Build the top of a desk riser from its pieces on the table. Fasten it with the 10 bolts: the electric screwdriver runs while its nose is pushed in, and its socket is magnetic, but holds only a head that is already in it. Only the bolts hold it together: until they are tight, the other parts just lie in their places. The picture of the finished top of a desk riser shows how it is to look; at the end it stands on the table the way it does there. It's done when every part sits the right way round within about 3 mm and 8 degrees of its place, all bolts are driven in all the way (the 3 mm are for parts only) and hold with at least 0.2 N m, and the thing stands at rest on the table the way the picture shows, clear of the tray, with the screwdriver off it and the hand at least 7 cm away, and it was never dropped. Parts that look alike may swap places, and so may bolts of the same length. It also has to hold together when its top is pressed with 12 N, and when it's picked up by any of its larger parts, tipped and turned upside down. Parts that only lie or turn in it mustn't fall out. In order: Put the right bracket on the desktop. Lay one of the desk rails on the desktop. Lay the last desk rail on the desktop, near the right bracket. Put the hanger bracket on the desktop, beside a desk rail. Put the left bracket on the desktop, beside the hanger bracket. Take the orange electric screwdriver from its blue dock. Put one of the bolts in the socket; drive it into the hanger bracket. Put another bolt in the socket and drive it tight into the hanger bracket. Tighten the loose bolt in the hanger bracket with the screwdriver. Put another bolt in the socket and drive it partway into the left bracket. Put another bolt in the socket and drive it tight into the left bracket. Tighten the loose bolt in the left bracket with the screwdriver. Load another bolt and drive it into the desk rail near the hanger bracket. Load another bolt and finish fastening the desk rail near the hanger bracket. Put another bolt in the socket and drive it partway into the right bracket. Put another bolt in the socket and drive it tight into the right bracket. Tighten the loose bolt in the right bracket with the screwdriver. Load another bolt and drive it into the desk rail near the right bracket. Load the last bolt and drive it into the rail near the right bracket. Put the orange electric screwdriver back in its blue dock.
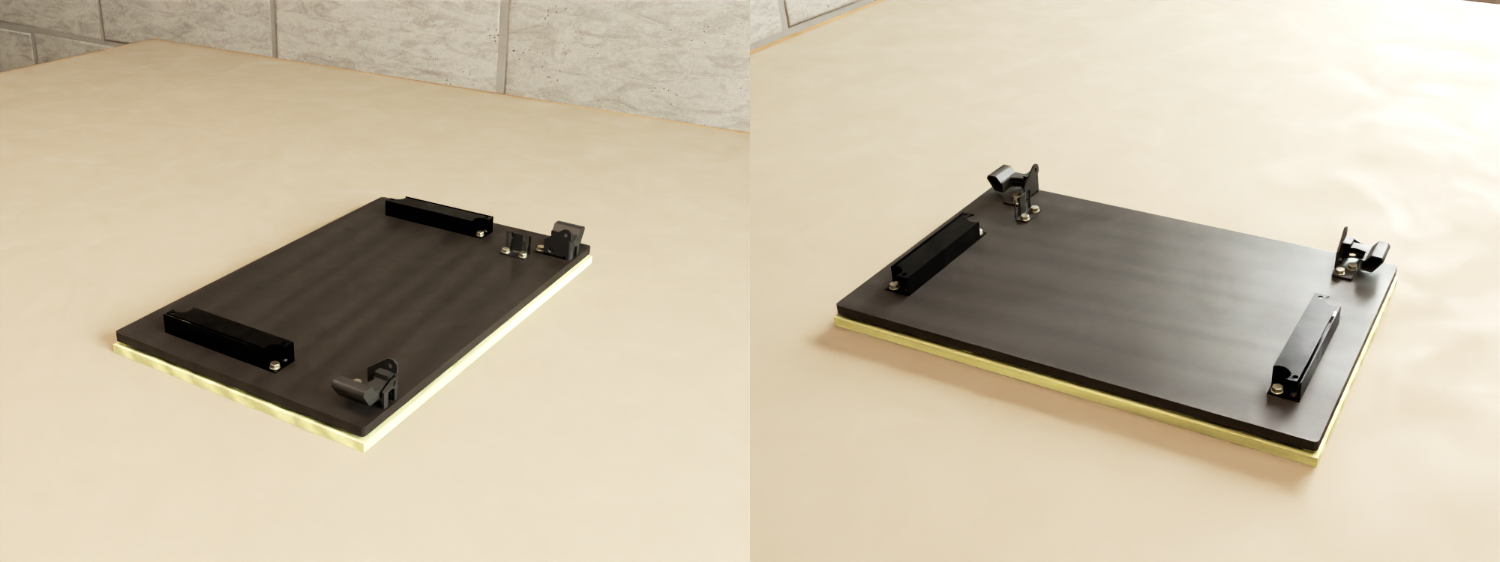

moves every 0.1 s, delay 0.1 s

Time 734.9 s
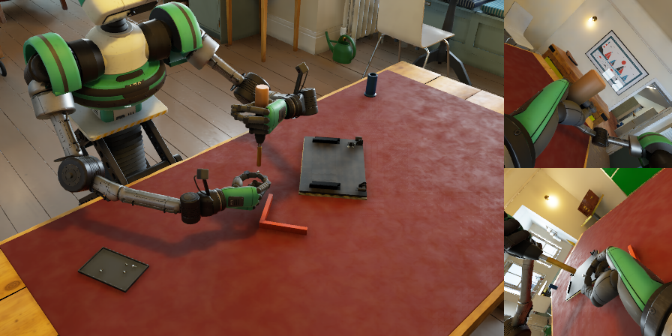C535 R509705538541499591591509459000t518539606i519551608m506544570r490541562l478539557e389703535 L493658540400496499499508600000t514452621i523457623m505454623r491466565l479464565e503691634

hold
hold
hold
hold
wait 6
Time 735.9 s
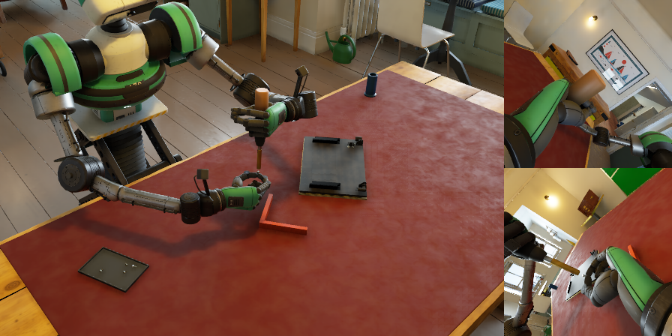C535 R509705538541499591591509459000t518539606i519551608m506544570r490541562l478539557e389703535 L493659540400496500499508600000t514452621i523457623m505454623r491466565l479464565e503692634

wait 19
R500498500
R500496500
R500494501
R500495501500501500500
R500496500
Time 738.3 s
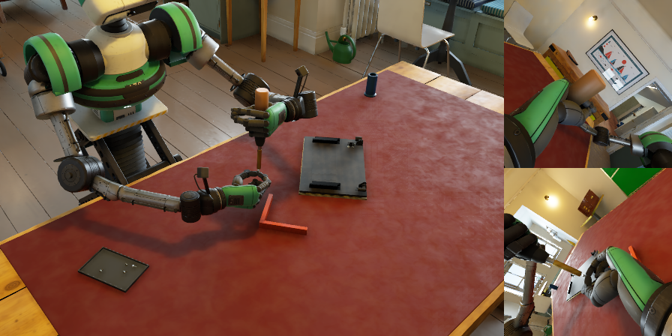C535 R509704538541499591591509459000t518539606i519551608m506544570r490541562l478539557e389702535 L493659540400496500499508600000t514452621i523457623m505454623r491466565l479464565e503692634

hold
R500498500
R500498501
hold
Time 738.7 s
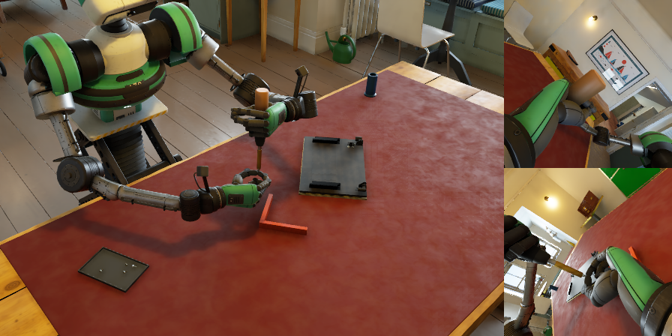C535 R509703537542499591591509459000t518539606i519551608m506544570r490541562l478539557e388702534 L493659540400496500499508600000t514452621i523457623m505454623r491466565l479464565e503692634

hold
R499499500
R499498500
hold
R500498501
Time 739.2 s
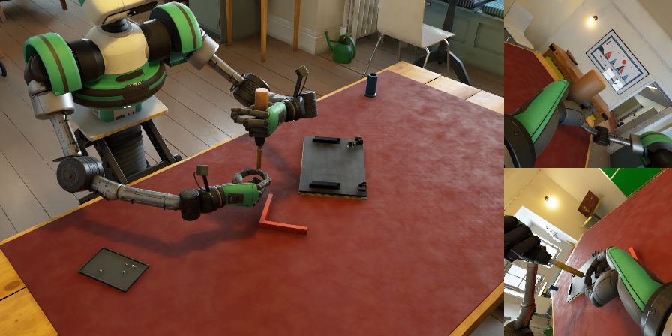C535 R509703538542499591591509459000t518539606i519551608m506544570r490541562l478539557e388702534 L493659540400496500499508600000t514452621i523457623m505454623r491466565l479464565e503692634

hold
hold
R500498500
hold
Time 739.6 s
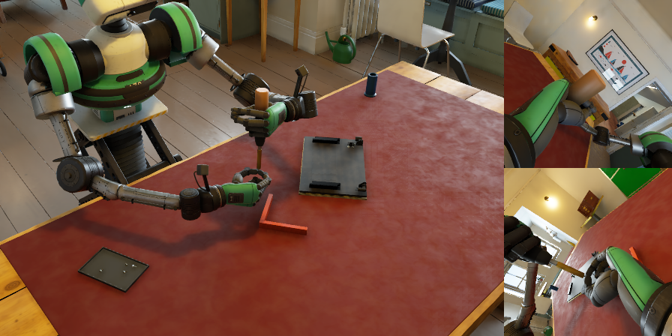C535 R509702538542499591591509459000t518539606i519551608m506544570r490541562l478539557e388702534 L493659540400496500499508600000t514452621i523457623m505454623r491466565l479464565e503692634

R499498500
hold
Ri501498498
R500501500t500501500
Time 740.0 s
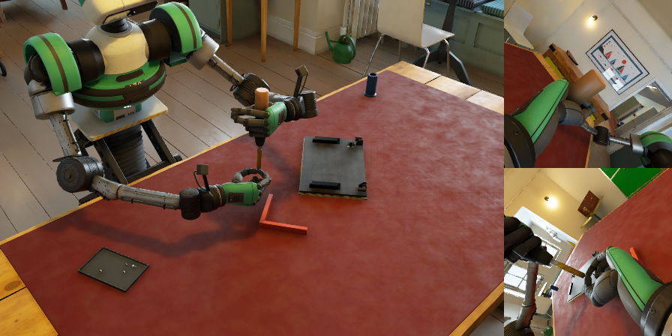C535 R509702538542499591591509459000t518539606i519552609m506544570r490541562l478539557e388702534 L493659540400496500499508600000t514452621i523457623m505454623r491466565l479464565e503692634

R500504500
R499506500
R499505500t500502499i500498499
R499502501
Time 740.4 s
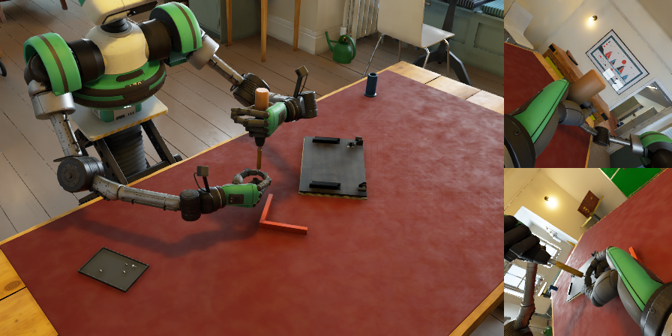C535 R509703538542499591591509459000t518539606i520551607m506544570r490541562l478539557e388703535 L493659540400496500499508600000t514452621i523457623m505454623r491466565l479464565e503692634

R499501501l500501499
hold
hold
R500499500
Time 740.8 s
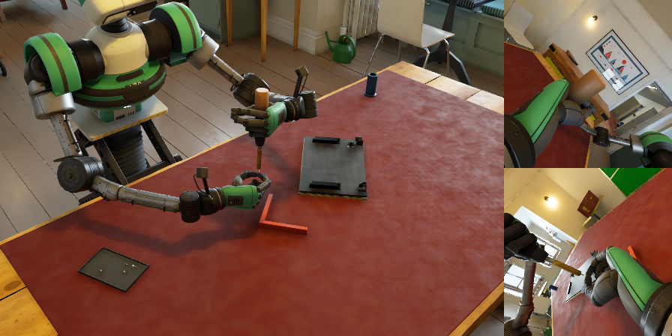C535 R509704538542499591591509459000t518539606i520550607m506544570r490541562l478540556e388703535 L493659540400496500499508600000t514452621i523457623m505454623r491466565l479464565e503692634

hold
hold
hold
hold
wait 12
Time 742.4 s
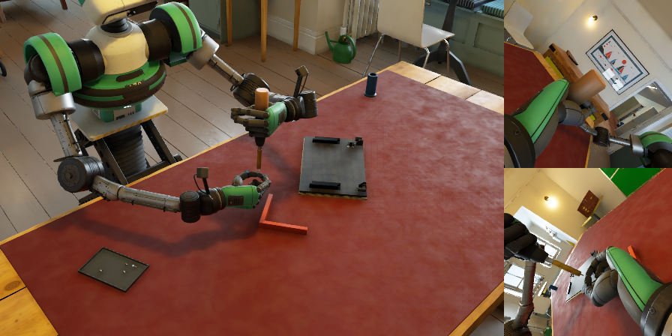C535 R509704538542499591591509459000t518539606i520550607m506544570r490541562l478540556e388703535 L493659540400496500499508600000t514452621i523457623m505454623r491466565l479464565e503692634

hold
R498500496i499500500
R494501489t500498500i499504500m500500502r500500502l500500501
R489500480498500502500t500495500i499509500r500499503l500500502
R483499473495502505500t500494500i499510500m500500502r500499503
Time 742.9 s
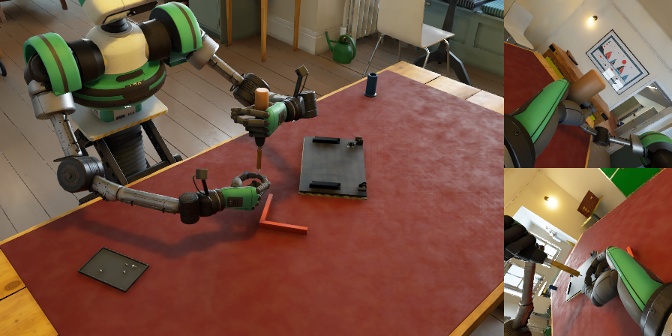C535 R508705536542499591591509459000t517539606i519552607m506544570r490541562l478540556e388703534 L493659540400496500499508600000t514452621i523457623m505454623r491466565l479464565e503692634

R479496471491503508500i499507501m500500502r500500502l500500502e476489476 L503499504500499499500
R477494472488504510500m500500502r500500502l501499502 L509499511500497500500
R477491474487504511500m500500502r500500501 L519498520500493500500
R478491475486505512500 L528498529501490499500
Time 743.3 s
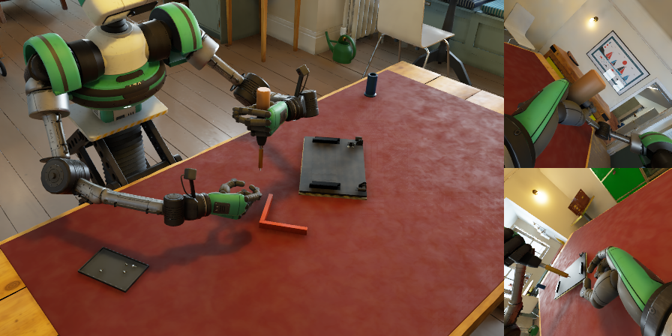C535 R500704524545514588588513454004t517533606i518561608m506543573r490541566l478540559e380698526 L495659542400496498497508600000t514452621i523457623m505454623r491466565l479464565e503692636

R478490476486505512500 L534497536501488499500
R478491476486505512500 L537498539501487499500e503497544
R478492476486504512500 L538499540501486499500
R478492476486504512500 L538500540501486500500
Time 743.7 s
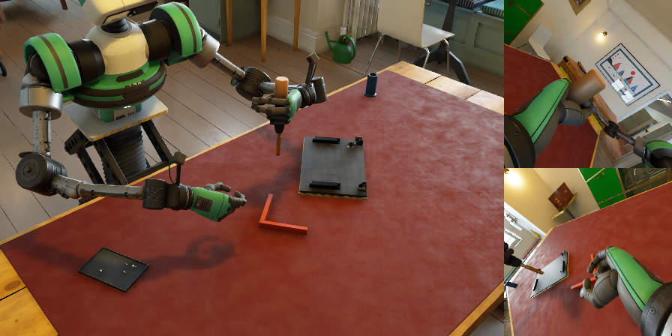C535 R491702513546538580581517444004t517533606i518561608m506543574r490540566l479539560e369690516 L508659555402496481480507598000t514452621i523457623m505454623r491466565l479464565e504692652

R478492476486504511500 L538502539501487500500
R478493476486505512500e485476488 L539505539501487499500
R478493476486505512500 L539508538501487499500
R479493476486504512500 L538511538501487500500e493495528
